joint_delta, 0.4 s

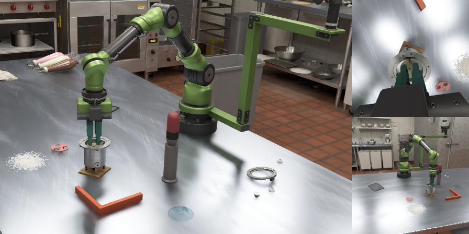R joints -15 40 2 77 -22 75 -72, 490 137 106, 0 -1 -100, 92 -39 0, 11. Camera 1037 1230 657, -57 -74 -36, -81 59 6

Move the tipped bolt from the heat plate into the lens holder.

R501507501507505483506500
